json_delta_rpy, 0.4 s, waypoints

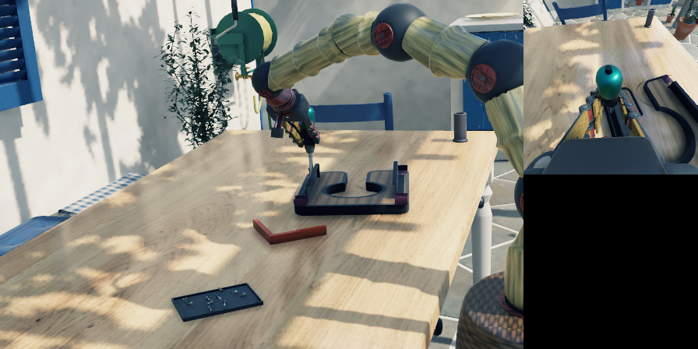R 645 -556 145, -6 -74 -67, -100 9 0, 30. Base. Camera 22 1320 591, 36 -89 -26, -93 -36 -8

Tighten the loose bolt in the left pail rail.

{"arm": {"position": {"x": -7.3, "y": 38.2, "z": -10.5}, "rotation": {"roll": -19.0, "pitch": -3.5, "yaw": 0.6}, "grip": 0.00}, "base": {"forward": 0.0, "left": 0.1, "turn_left": 0.0}}
